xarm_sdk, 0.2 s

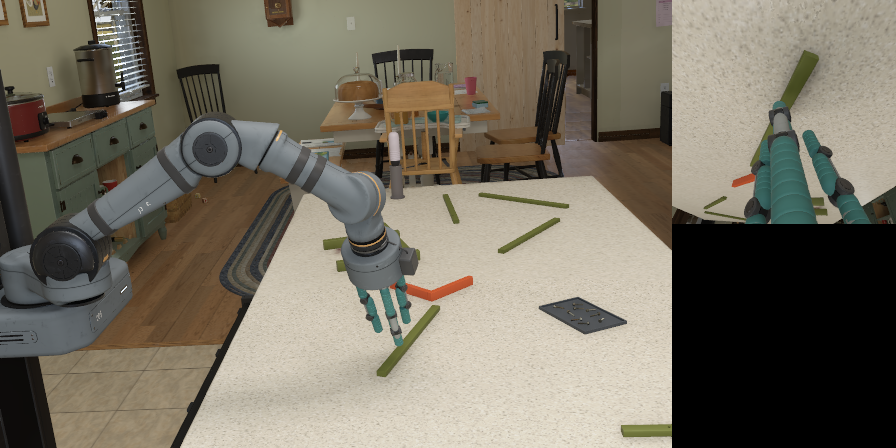R 668 43 64, 14 38 -91, -72 -59 -36, 46. Base. Camera 711 -1275 631, -9 96 -27, 99 7 -8
arm.set_servo_cartesian([668.3, 43.2, 63.6, -158.8, 11.3, -46.2])
arm.set_gripper_position(305)
base.move(0.0, 0.0, 0.0)

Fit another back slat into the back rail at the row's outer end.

arm.set_servo_cartesian([675.5, 67.3, 65.6, -165.5, 12.3, -59.6])
